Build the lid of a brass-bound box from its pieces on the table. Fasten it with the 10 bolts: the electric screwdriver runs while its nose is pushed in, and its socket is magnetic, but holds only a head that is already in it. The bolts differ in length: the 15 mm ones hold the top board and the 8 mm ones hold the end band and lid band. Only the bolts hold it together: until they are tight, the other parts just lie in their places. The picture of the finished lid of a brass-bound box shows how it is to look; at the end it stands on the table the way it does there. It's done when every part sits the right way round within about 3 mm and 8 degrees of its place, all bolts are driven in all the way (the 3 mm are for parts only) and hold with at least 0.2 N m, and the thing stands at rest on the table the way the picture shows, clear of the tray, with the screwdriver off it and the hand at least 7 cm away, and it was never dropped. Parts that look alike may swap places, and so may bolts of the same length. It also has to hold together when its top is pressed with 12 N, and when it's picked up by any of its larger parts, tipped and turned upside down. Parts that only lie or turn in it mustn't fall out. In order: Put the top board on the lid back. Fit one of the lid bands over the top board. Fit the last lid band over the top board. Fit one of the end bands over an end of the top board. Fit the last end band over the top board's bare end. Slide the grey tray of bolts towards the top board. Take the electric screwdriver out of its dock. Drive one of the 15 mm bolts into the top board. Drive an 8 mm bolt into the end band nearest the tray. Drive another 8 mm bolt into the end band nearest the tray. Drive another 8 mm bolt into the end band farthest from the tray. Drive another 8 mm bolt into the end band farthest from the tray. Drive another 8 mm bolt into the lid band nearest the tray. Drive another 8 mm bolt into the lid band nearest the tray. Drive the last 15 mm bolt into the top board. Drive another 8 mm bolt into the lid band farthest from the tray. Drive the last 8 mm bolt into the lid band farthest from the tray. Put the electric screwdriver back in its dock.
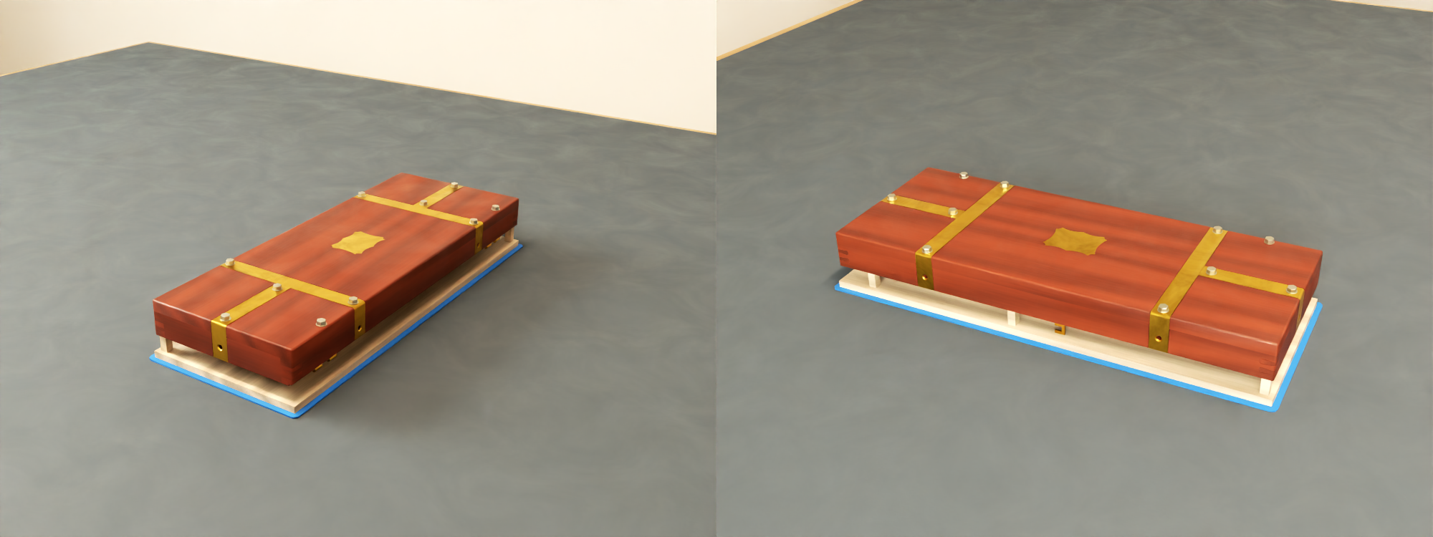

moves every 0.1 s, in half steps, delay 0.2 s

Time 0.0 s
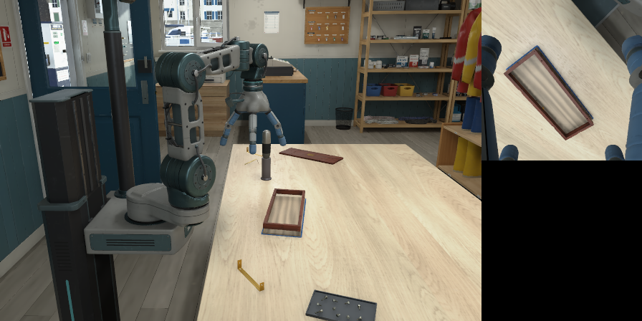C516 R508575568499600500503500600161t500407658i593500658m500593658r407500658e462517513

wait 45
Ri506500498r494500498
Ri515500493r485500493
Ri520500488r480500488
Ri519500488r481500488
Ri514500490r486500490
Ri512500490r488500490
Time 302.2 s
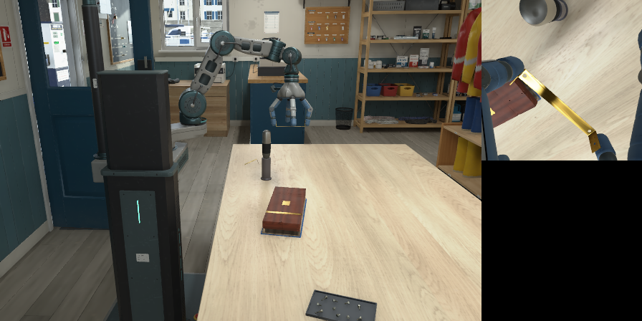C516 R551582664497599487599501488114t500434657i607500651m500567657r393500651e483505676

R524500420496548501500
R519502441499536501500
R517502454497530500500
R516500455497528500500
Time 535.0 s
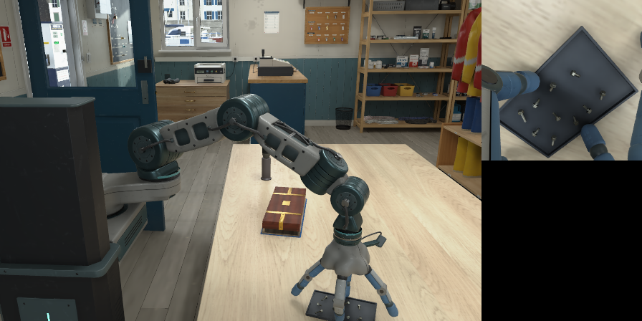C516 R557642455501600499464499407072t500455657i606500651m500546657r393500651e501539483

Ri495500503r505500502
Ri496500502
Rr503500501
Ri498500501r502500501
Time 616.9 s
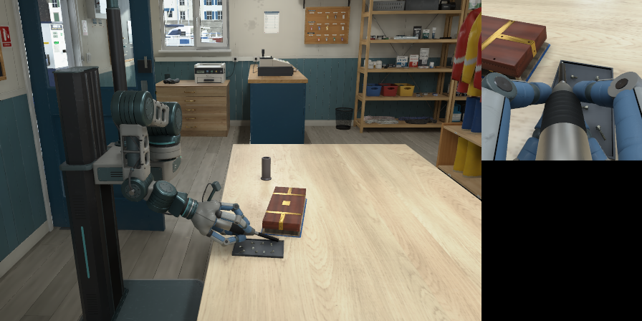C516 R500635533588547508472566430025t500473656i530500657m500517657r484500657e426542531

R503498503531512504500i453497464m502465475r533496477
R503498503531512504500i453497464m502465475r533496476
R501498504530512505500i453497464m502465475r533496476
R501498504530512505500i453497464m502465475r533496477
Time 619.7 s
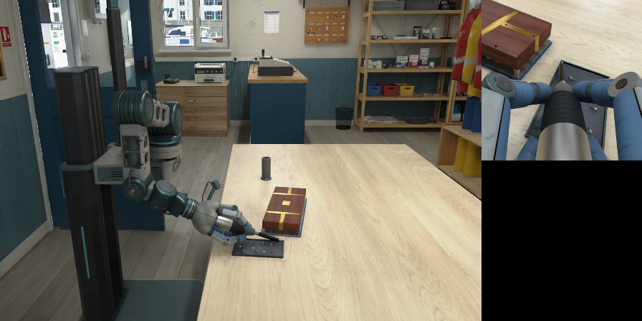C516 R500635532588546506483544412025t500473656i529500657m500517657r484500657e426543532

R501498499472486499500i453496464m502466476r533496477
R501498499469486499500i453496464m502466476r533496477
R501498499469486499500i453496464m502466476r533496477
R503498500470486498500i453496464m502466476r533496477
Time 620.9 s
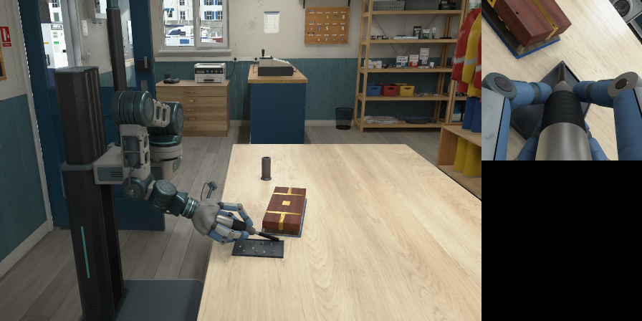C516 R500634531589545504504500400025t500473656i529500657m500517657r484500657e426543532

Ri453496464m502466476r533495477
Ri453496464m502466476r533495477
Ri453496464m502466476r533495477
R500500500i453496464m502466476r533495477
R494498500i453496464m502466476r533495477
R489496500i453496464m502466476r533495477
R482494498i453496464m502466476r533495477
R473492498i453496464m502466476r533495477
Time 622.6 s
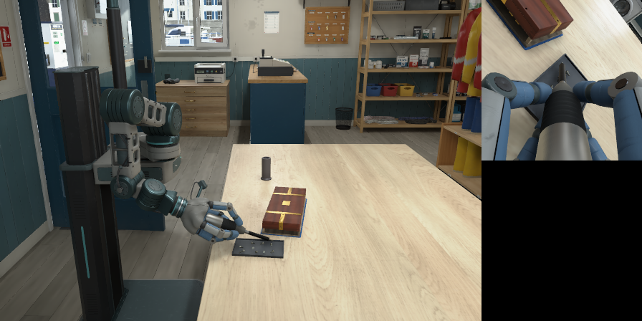C516 R493633530589545504504501400025t500473656i529500657m500517657r484500657e419541532

Ri453496464m502466476r533495477
Ri453496464m502466476r533495477
Ri453496464m502466476r533495477
Ri453496464m502466476r533495477
Ri453496464m503466476r533495477
Ri453496464m503466476r533495477
Ri453496464m503466476r533495477
Ri453496464m503466476r533495477
Ri453496464m503466476r533495477
Ri453496464m503466476r533495477
Ri453496464m503466476r533495477
Ri453496464m503466476r533495477
Ri453496464m503466476r533495477
Ri453496464m503466476r533495477
Ri453496464m503466476r533495477
Ri453496464m503466476r533495477
Ri453496464m503466476r533495477
Ri453496464m503466476r533495477
Ri453496464m503466476r533495477
Ri453496464m503466476r533495477
Ri453496464m503466476r533495477
Ri453496464m503466476r533495477
Ri453496464m503466476r533495477
Ri453496464m503467476r533495477
Ri453496464m503467476r533495477
Ri453496464m503467476r533495477
Ri453496464m503467476r533495477
Ri453496464m503467476r533495477
Ri453496464m503467476r533495477
Ri453496464m503467476r533495477
Ri453496464m503467476r533495477
Ri453495464m503467476r533495477
Ri453495464m503467476r533494477
Ri453495464m503467476r533494477
Ri453495464m503467476r533494477
Ri453495464m503467477r533494477
Ri453495464m503467477r533494477
Ri453495464m503467477r532494477
R500486500500498506500i453495464m503467477r532494477
R506458497497496517500i453495464m503467477r533494477
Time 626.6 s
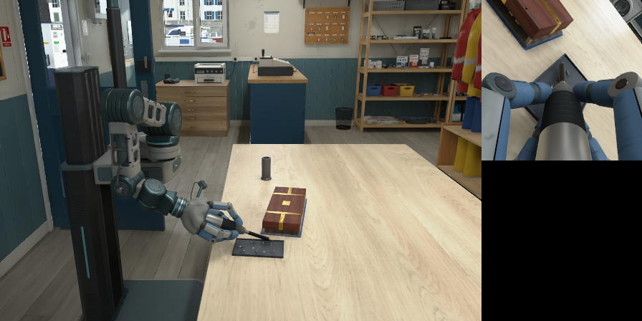C516 R493633530589545504504501400025t500473656i529500657m500517657r484500657e419541532

R517428498495494530500i453495464m503467477r533494477
R524408502494492541500i453495464m503467477r532494477
R532402511493490548500i453495464m503467477r532494477
R540408526492492554500i453495464m503467477r532494477
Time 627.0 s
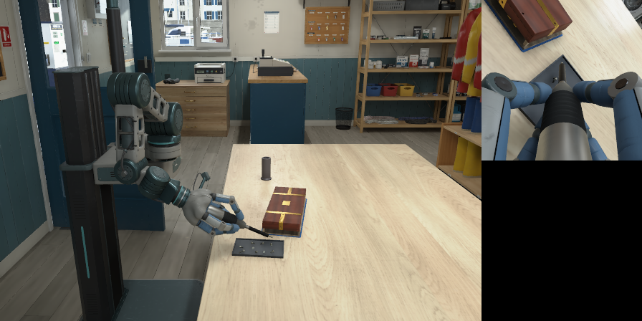C516 R495623530581558505507499400025t500473656i529500657m500517657r484500657e431519546

R549420541492496559500i453495464m503467477r532494477
R557436556491502563500i453495464m503467477r532494477
R564450569488504566500i453495464m503467477r532494477
R571460576488504569500i453495464m503467477r532494477
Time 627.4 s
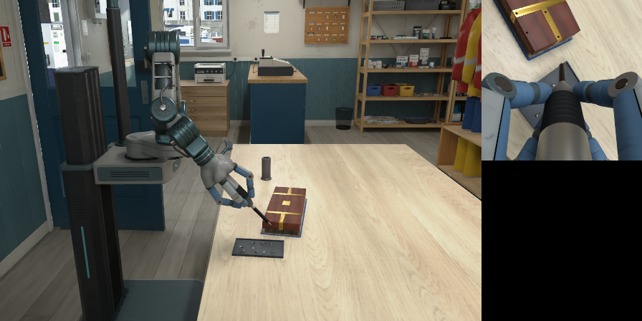C516 R502607536552585505513498401025t500473656i529500657m500517657r484500657e449500581

R571468573488504563500i453495464m503467477r532494477
R560478562488504552500i453495464m503467477r532494477
R541488544493504537500i453495464m503467477r532494477
R520494522495502518500i453495464m503467477r532494477
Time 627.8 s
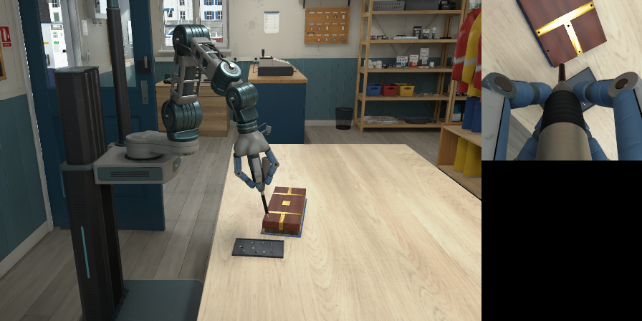C516 R515601551508600496512495401025t500473656i529500657m500517657r484500657e466501598

R505498506i453495464m503467477r532494477
Ri453495464m503467477r532494477
Ri453495464m503467477r532494477
Ri453495464m503467477r532494477
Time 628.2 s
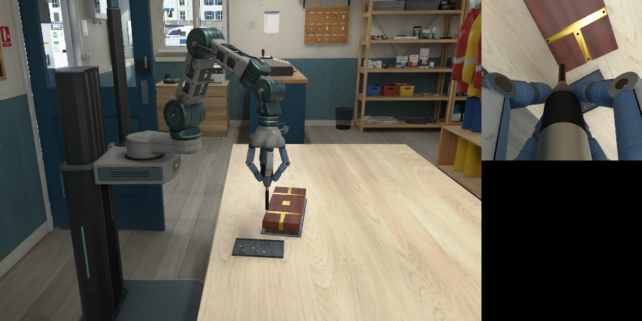C516 R518600555496600493511494401025t500473656i529500657m500517657r484500657e471502600

Ri453495464m503467477r532494477
Ri453495464m503467477r532494477
Ri453495464m503467477r532494477
Ri453495464m503467477r532494477
Ri453495464m503467477r532494477
Ri453495464m503467477r532494477
Ri453495464m503467477r532494477
Ri453495464m503467477r532494477
Ri453495464m503467477r532494477
Ri453495464m503467477r532494477
Ri453495464m503467477r532494477
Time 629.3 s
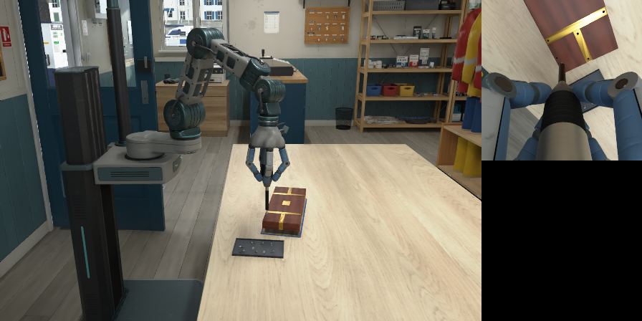C516 R518600555496600493511494401025t500473656i529500657m500517657r484500657e471502600

Ri453495464m503467477r532494477
Ri453495464m503467477r532494477
Ri453495464m503467477r532494477
Ri453495464m503467477r532494477
Ri453495464m503467477r532494477
Ri453495464m503467477r532494477
Ri453495464m503467477r532494477
R499498501i453495464m503467477r532494477
R497500508i453495464m503467477r532494477
R494502514501500499500i453495464m503467477r532494477
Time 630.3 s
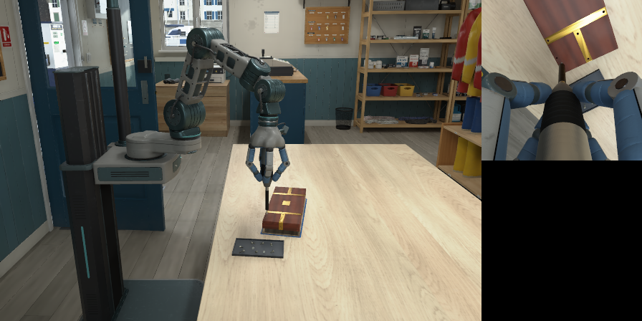C516 R518600555496600493511494401025t500473656i529500657m500517657r484500657e471502600

R495504515i453495464m503467477r532494477
R497504508i453495464m503467477r532494477
R498504504i453495464m503467477r532494477
R499504501i453495464m503467477r532494477
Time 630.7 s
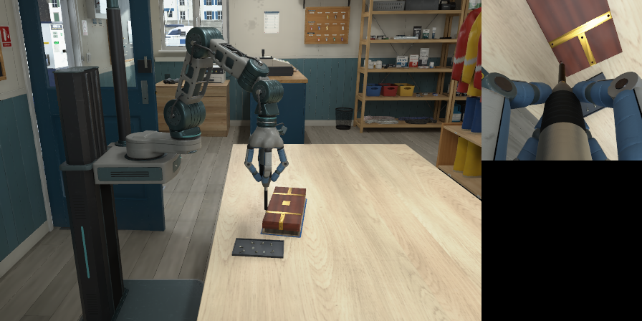C516 R517602558497600494511494401025t500473656i529500657m500517657r484500657e470501601

R500504500i453495464m503467477r532494477
R500504500i453495464m503467477r532493477
R500502500i453495464m503468477r532493477
R500502500i453495464m503468477r532493477
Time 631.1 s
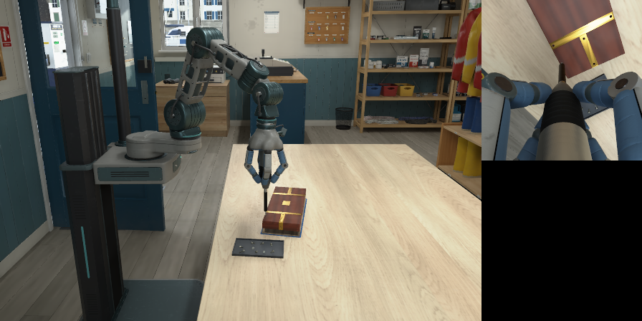C516 R517603558497600494511494401025t500473656i529500657m500517657r484500657e471502601

R500504500i453495464m503468477r532493477
R500504500i453495464m503468477r532493477
Ri453495464m503468477r532493477
Ri453495464m503468477r532493477
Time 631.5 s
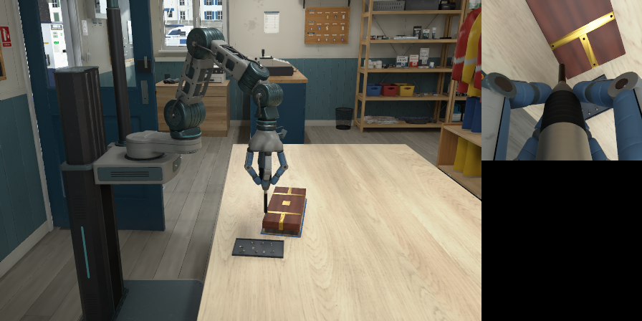C516 R517604558497600494511494401025t500473656i529500657m500517657r484500657e471502600

Ri453495464m503468477r532493477
Ri453495464m503468477r532493477
Ri453495464m503468477r532493477
Ri453494464m503468477r532493477
Ri453494464m503468477r532493477
Ri453494464m503468477r532493477
R500498500i453494464m503468477r532493477
R500502503i453494464m503468477r532493477
R500504503i453494465m503468478r532493478
Ri453494465m503468478r532493478
R499502501i453494464m503468477r532493477
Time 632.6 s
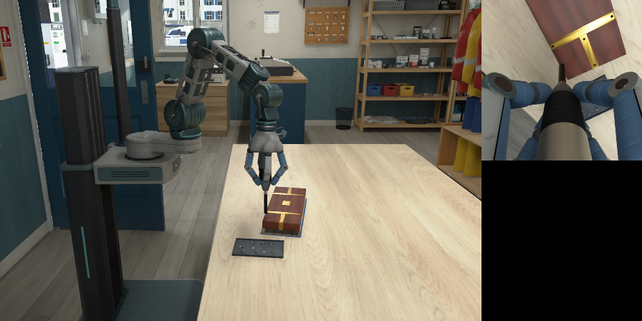C516 R517605558497600494511494401025t500473656i529500657m500517657r484500657e471502600

R497502500i453494464m503468477r532493477
R499502499i453494464m503468477r532493477
R499504499i453494465m503468478r532493478
R501504499i453494465m503468478r532493478
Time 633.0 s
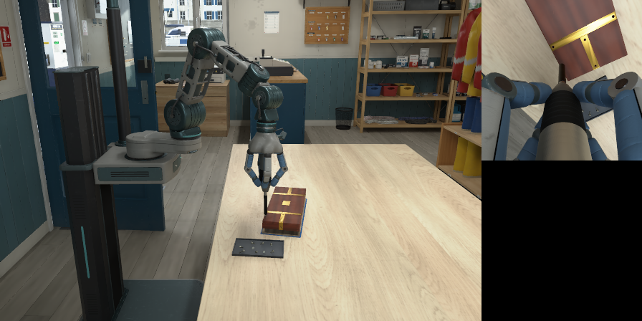C516 R517606558497600493511494401025t500473656i529500656m500517657r484500657e471502600

R501504499i453494465m503468478r532493478
R503504500i453494465m503468478r532493478
Ri453494465m503468478r532493478
R503506503i453494465m503468478r532493478
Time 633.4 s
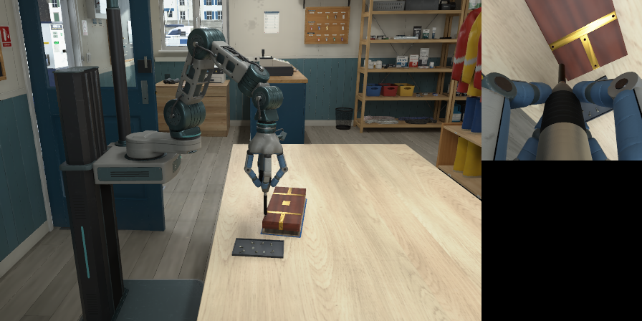C516 R517606557497600494511494401025t500473656i529500656m500517657r484500657e472502600

Ri453494465m503468478r532493478
R501504504i453494465m503468478r532493478
R498504504i453494465m503468478r532493478
R497504503i453494465m503468478r532493478
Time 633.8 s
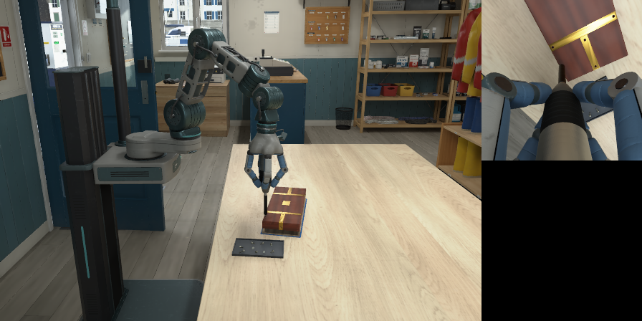C516 R517606558497600494511494401025t500473656i529500656m500517657r484500657e472502600

R497506500i453494465m503468478r532493478
R499506499i453494465m503468478r532493478
R500506497i453494465m503468478r532493478
Ri453494465m503468478r532493478
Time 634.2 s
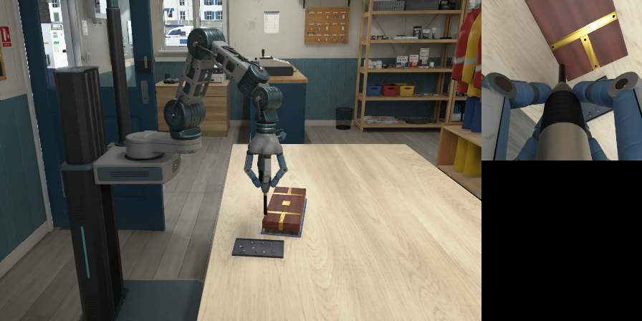C516 R517606558497600493511494401025t500473656i529500656m500517657r484500657e472502600

R501504499i453494465m503468478r532493478
R503504500i453494465m503468478r532493478
R504506502i453494465m503468478r532493478
Ri453494465m503468478r532493478
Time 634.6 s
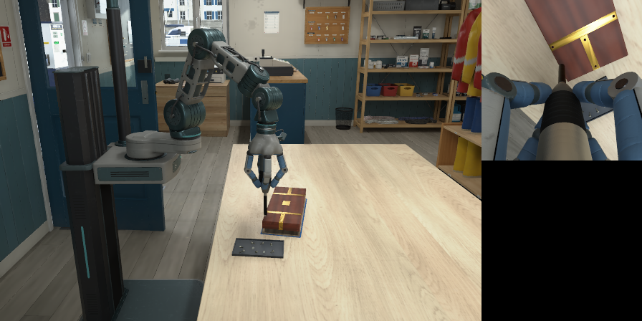C516 R517606557497600494511494401025t500473656i529500656m500517657r484500657e472503600

R501506501i453494465m503468478r532493478
R499504501i453494465m503468478r532493478
Ri453494465m503468478r532493478
R500506500i453494465m503468478r532493478
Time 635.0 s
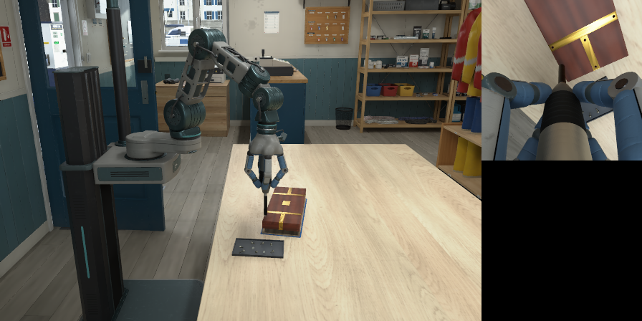C516 R517607558497600494511494401025t500473656i529500656m500517657r484500657e472503600

Ri453494465m503468478r532493478
Ri453494465m503468478r532493478
Ri453494465m503468478r532493478
R501506501i453494465m503468478r532493478
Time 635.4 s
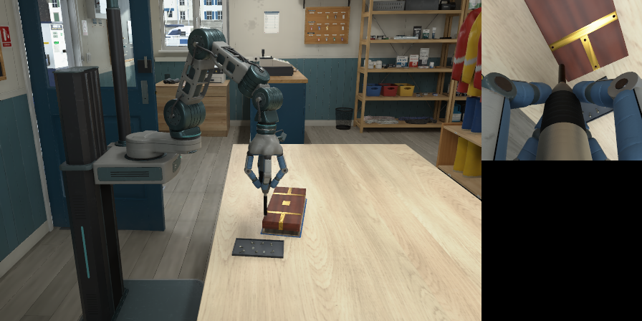C516 R517607558497600494511494401025t500473656i529500656m500517657r484500657e472503600

Ri453494465m503468478r532493478
Ri453494465m503468478r532493478
Ri453494465m503468478r532493478
R500506500i453494465m503468478r532492478
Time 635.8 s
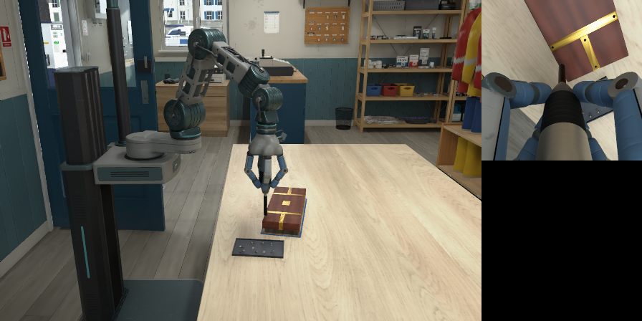C516 R517607558497600494511494401025t500473656i529500656m500517657r484500657e472503600

Ri453494465m503469478r532492478
Ri453494465m503469478r532492478
Ri453494465m503469478r532492478
R501506501i453494465m503469478r532492478
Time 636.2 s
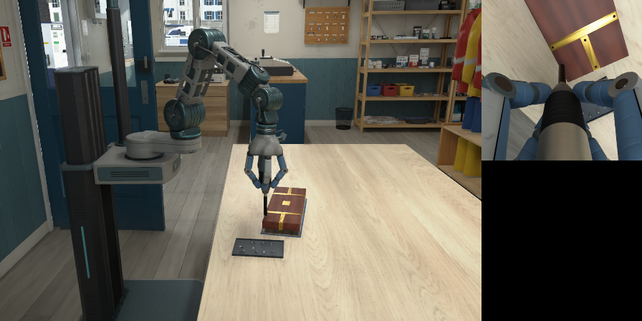C516 R517607558497600494511494401025t500473656i529500656m500517657r484500657e472503600

Ri453494465m503469478r532492478
Ri453494465m503469478r532492478
R500506500i453494465m503469478r532492478
Ri453494464m503469478r532492477
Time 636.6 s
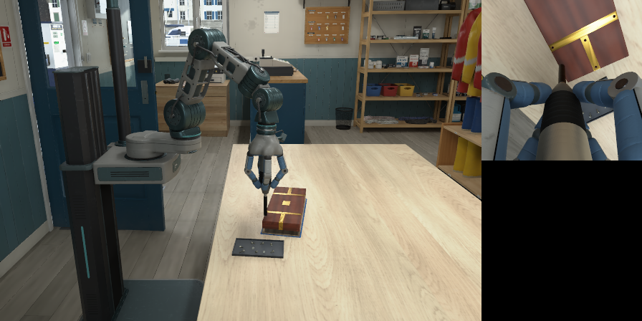C516 R517607558497600494511494401025t500473656i529500656m500517657r484500657e472503600

Ri453494464m503469478r532492477
R501508501i453494465m503469478r532492478
Ri454494465m503469478r532492478
R500506500i454494465m503469479r532492478
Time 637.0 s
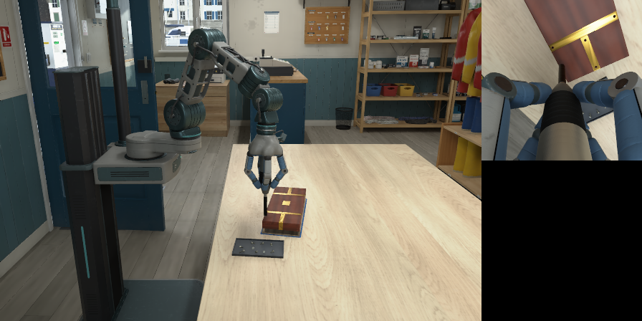C516 R517607558497600494511494401025t500473656i529500656m500517657r484500657e472503600

Ri454494465m503469479r532492478
Ri454494465m503469479r532492478
Ri454494465m503469479r532492478
R501506501i454494465m503469479r532492478
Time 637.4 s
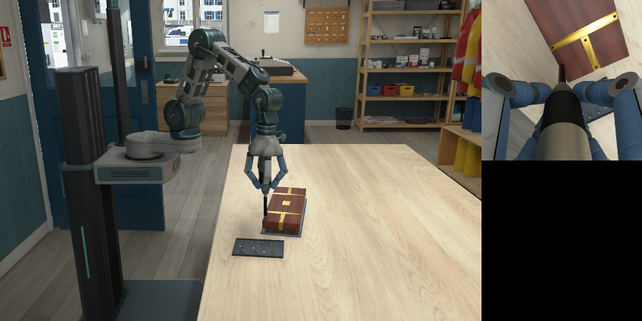C516 R517607558497600494511494401025t500473656i529500656m500517657r484500657e472503599

Ri454494465m503469479r532492478
Ri454493465m503469479r532492478
R500508500i454493465m503469479r532492478
Ri454493465m503469479r532492478
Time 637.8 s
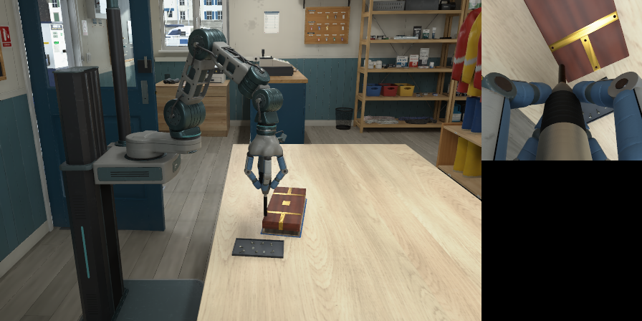C516 R517607558497600494511494401025t500473656i529500656m500517657r484500657e472503600

R500506500i454493465m504469479r532492478
Ri454493465m504469479r532492478
Ri454493465m504469479r532492478
Ri454493465m504469479r532492478
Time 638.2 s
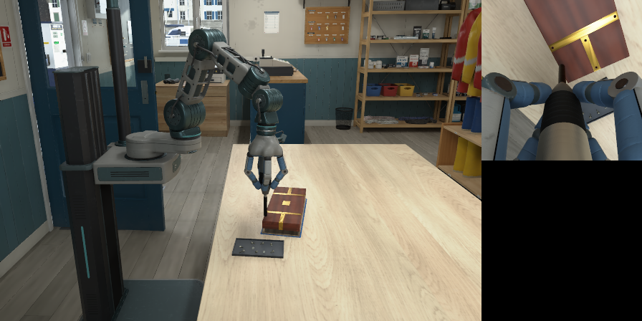C516 R517608558497600494511494401025t500473656i529500656m500517657r484500657e472503599

Ri454493465m504469479r532492478
R501506501i454493465m504469479r532492478
Ri454493465m504469479r532492478
Ri454493465m504469479r532492478
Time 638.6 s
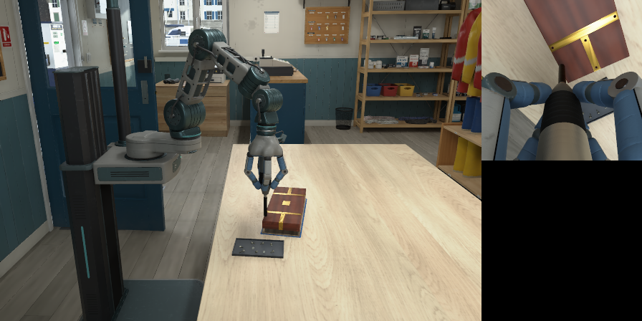C516 R517608558497600494511494401025t500473656i529500656m500517657r484500657e472503599

R500506500i454493465m504469479r532492478
Ri454493465m504469479r532492478
Ri454493465m504469479r532492478
Ri454493465m504469479r532492478
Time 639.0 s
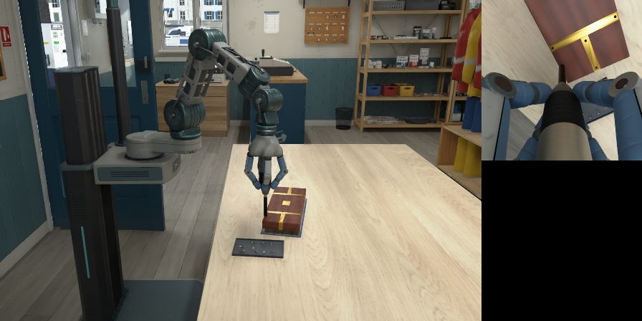C516 R517608558497600494511494401025t500473656i529500656m500517657r484500657e473503599

Ri454493465m504469479r532492478
Ri454493465m504469479r532492478
Ri454493465m504469479r532492478
Ri454493465m504469479r532492478
R500502500i454493465m504469479r532492478
R501496501i454493465m504469479r532492478
R501496501i454493465m504469479r532492478
Ri454493465m504469479r532492478
R500504500i454493465m504469479r532492478
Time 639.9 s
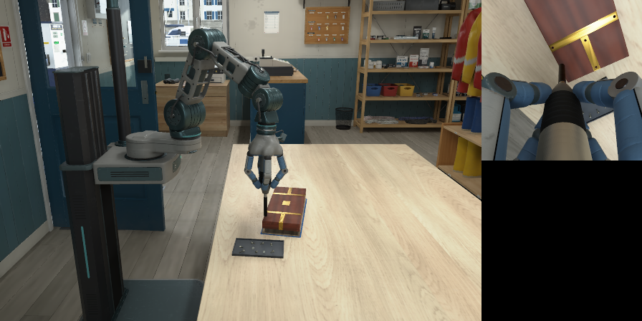C516 R517607558497600494511494401025t500473656i529500656m500517657r484500657e472503600

R500508500i454493465m504469479r532492478
R500512500i454493465m504469479r532492478
Ri454493465m504469479r532492478
R500508500i454493465m504469479r531492478
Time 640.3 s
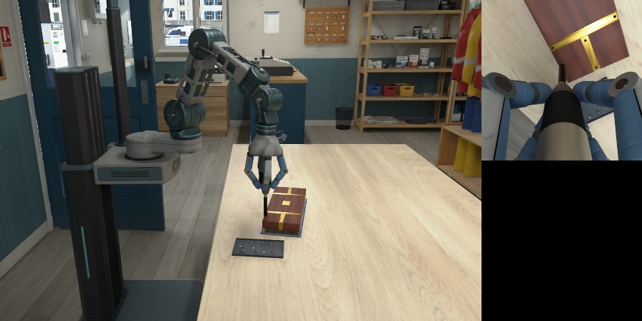C516 R517608558497600494512494401025t500473656i529500656m500517657r484500657e473503600

Ri454493465m504469479r531492478
R500504500i454493465m504469479r532491478
R500496500i454493465m504469479r532491478
R500492500i454493465m504469479r532491477
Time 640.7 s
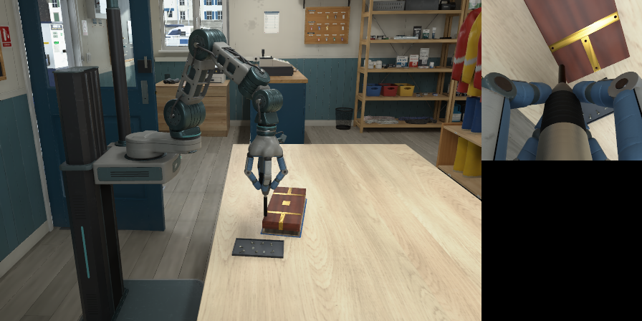C516 R517608558497600494512494401025t500473656i529500656m500517657r484500657e473503599

R499490501i454493465m504469479r531491477
R499490501i454493465m504469479r532491477
R500488500i454493465m504469479r532491478
R500488500i454493465m504469479r532491478
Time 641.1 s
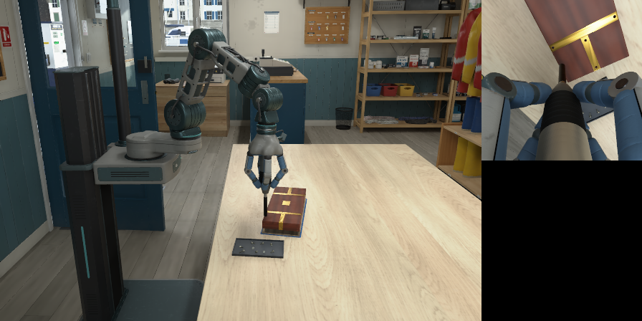C516 R517607558497600494512494401025t500473656i529500656m500517657r484500657e472502600

Ri454493465m504470479r531491477
Ri454493465m504470479r531491477
Ri454493465m504470479r531491477
Ri454493465m504470479r531491478
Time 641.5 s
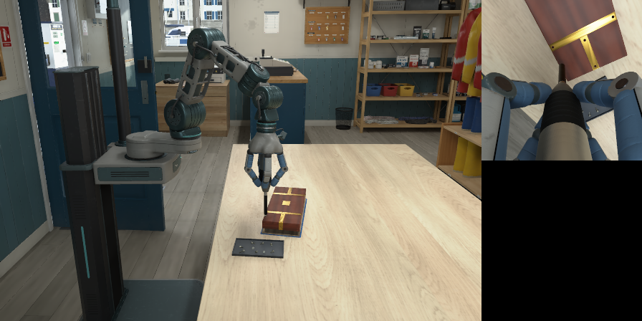C516 R517606558497600494511494401025t500473656i529500656m500517657r484500657e472502600

Ri454493465m504470479r531491478
Ri454493465m504470479r531491478
Rt501527485i454493465m504470479r531491478
Rt501527485i454493465m504470479r531491478
Rt501527485i454493465m504470479r531491478
R499496501t501527485i454493465m504470479r531491478
R499490501t501527485i454493465m504470479r531491478
R499482501t501527485i454493465m504470479r531491478
R500476500t501527485i454493465m504470479r531491478
R501472499t501527485i454493465m504470479r531491478
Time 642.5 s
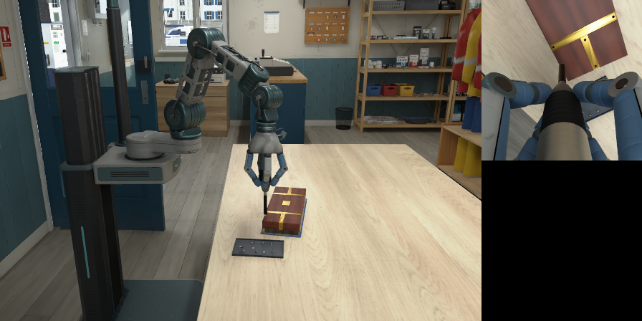C516 R517605558497600494511494401025t500473656i529500656m500517657r484500657e471502601

R501478499t501527485i454493465m504470479r531491478
Ri454493466m504470480r531491478
Ri454493466m504470480r531491478
Rt501527485i454492465m504470479r531491478
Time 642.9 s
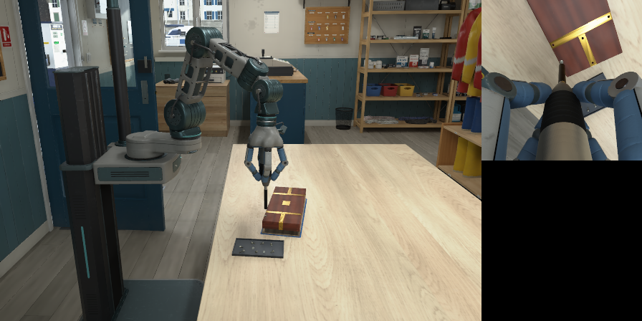C516 R517600558497600494511494401025t500473656i529500656m500517657r484500657e470501602

Rt501527485i454492465m504470479r531491478
Rt501527485i454492465m504470479r531491478
Ri454492466m504470480r531491478
Ri454492466m504470480r531491478
Rt501527485i454492465m504470479r531491478
Rt501527485i454492465m504470479r531491478
Rt501527485i454492466m504470480r531491478
Rt501527485i454492466m504470480r531491478
Rt501527485i454492466m504470480r531491478
Rt501527485i454492466m504470480r531491478
Rt501527485i454492466m504470480r531491478
Rt501527485i454492466m504470480r531491478
Rt501527485i454492466m504470480r531491478
Rt501527485i454492466m504470480r531491478
Rt501527485i454492466m504470480r531491478
Rt501527485i454492466m504470480r531491478
Rt501527485i454492466m504470480r531491478
Rt501527485i454492466m504470480r531491478
Rt501527485i454492466m504470480r531491478
Rt501527485i454492466m504470480r531491478
Rt501527485i454492466m504470480r531490478
Rt501527485i454492466m504470480r531490478
Rt501527485i454492466m504470480r531490478
Rt501527485i454492466m504470480r531490478
Rt501527485i454492466m504470480r531490478
Rt501527485i454492466m504470480r531490478
Rt501527485i454492466m504470480r531490478
Rt501527485i454492466m504470480r531490478
Rt501527485i454492466m504470480r531490478
Rt501527485i454492466m504470480r531490478
Rt501527485i454492466m504470480r531490478
Rt501527485i454492466m504470480r531490478
Rt501527485i454492466m504470480r531490478
Rt501527485i454492466m504470480r531490478
Rt501527485i454492466m504470480r531490478
Rt501527485i454492466m504470480r531490478
Rt501527485i454492466m504470480r531490478
Rt501527485i454492466m504470480r531490478
Rt501527485i454492466m504470480r531490478
Rt501527485i454492466m504470480r531490478
Rt501527485i454492466m504470480r531490478
Rt501527485i454492466m504470480r531490478
Rt501527485i454492466m504470480r531490478
Rt501527485i454492466m504470480r531490478
Rt501527485i454492466m504470480r531490478
Rt501527485i454492466m504470480r531490478
Rt501527485i454492466m504470480r531490478
Rt501527485i454492466m504470480r531490478
Rt501527485i454492466m504470480r531490478
Rt501527485i454492466m504470480r531490478
Rt501527485i454492466m504471480r531490478
Rt501527485i454492466m504471480r531490478
Rt501527485i454492466m504471480r531490478
Rt501527485i454492466m504471480r531490478
Rt501527485i454492466m504471480r531490478
Rt501527485i454492466m504471480r531490478
Rt501527485i454492466m504471480r531490478
Rt501527485i454492466m504471480r531489478
Rt501527485i454492466m504471480r531489478
Rt501527485i454492466m504471480r531489478
Rt501527485i454492466m504471480r531489478
Rt501527485i454492466m504471480r531489478
Rt501527485i454492466m504471480r531489478
Rt501527485i454492466m504471480r531489478
Rt501527485i454492466m504471480r531489478
Rt501527485i454492466m504471480r531489478
Rt501527485i454492466m504471480r531489478
Rt501527485i454492466m504471480r531489478
Rt501527485i454492466m504471480r531489478
Rt501527485i454492466m504471480r531489478
Rt501527485i454492466m505471480r531489478
Rt501527485i454492466m505471480r531489478
Rt501527485i454492466m505471480r531489478
R499498499t501527485i454492466m505471480r531489478
R492500488t501527485i454492466m505471480r531489478
R483502472t501527485i454492466m505471480r531489478
R471502451t501527485i454492466m505471480r531489478
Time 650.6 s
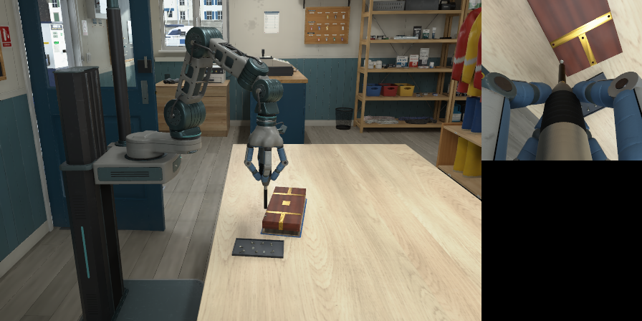C516 R516601557497600494511494401025t500473656i529500656m500517657r484500657e470501601

R461504435t501527485i454492467m505471480r531489478
R456506426t501527485i454492467m505471480r531489478
R456508426t501527485i454492467m505471480r531489478
R460516433t501527485i454492467m505471480r531489478
